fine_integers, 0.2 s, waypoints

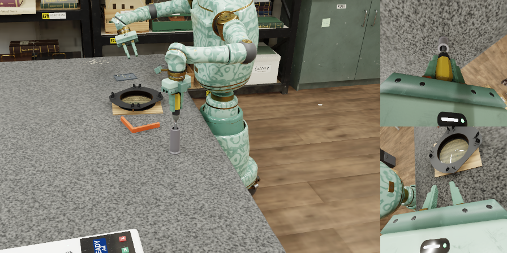R 469 -103 168, -18 72 -67, 97 1 -25, 30. L 414 599 201, 0 1 -100, -88 -47 0, 29. Base. Camera 816 2150 975, -25 -84 -47, -96 27 4
46935,-10328,16798,-17514,-15822,-4861,2997,41362,59932,20065,-26909,16125,102,2896,0,0,0

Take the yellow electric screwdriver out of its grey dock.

46906,-10360,16762,-17513,-15819,-4860,2997,41327,59925,23164,-26950,16023,161,1901,27,-63,-1
